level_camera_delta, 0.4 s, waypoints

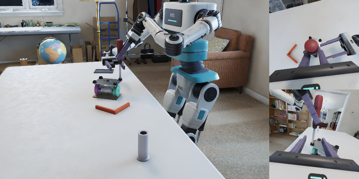R -105 418 1521, 30 8 -95, -95 0 -30, 70. L -93 340 1467, -57 82 -8, -13 0 99, 30. Base. Camera 572, 0 34 94, 100 0 0

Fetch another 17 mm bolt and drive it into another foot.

R487495546501497511494 L500505500500500500470 B500500500
